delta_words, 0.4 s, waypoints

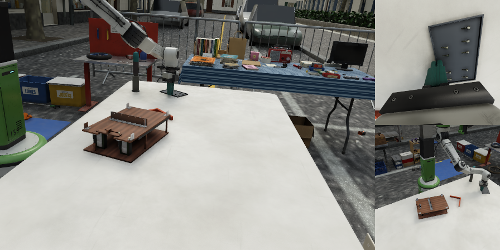R -69 491 1765, 0 100 0, 64 0 77, 3. Base. Camera 1266, 2 36 93, 100 -7 0

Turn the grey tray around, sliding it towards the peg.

R right 2 near 1 ccw 2 close 3
